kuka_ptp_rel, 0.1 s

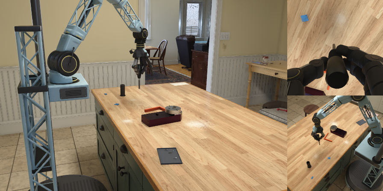R joints -23 27 8 107 -2 44 5, 613 320 1008, 1 5 -100, 90 44 3, 20, tips 0 -23 175, 30 10 178, 0 20 177, -30 95 176. Torso joints 506. Camera -14 -1526 1362, 32 91 -26, 94 -33 0

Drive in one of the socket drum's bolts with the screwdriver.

PTP_REL {A1 1.62, A2 -0.48, A3 -0.44, A4 0.97, A5 0.45, A6 -0.54, A7 -0.85}
GRIP(5.0)
